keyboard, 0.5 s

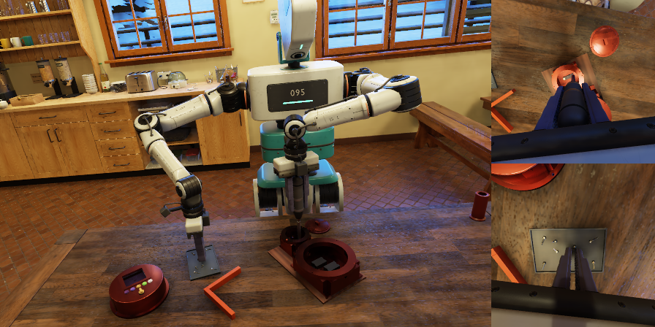R -215 698 872, 0 100 0, -10 0 99, 8. L 111 548 896, 0 100 0, 96 0 29, 36. Base. Camera 718, -4 40 92, 100 10 0

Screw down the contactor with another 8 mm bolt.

R> f5 x8 L> f8 s1 x36
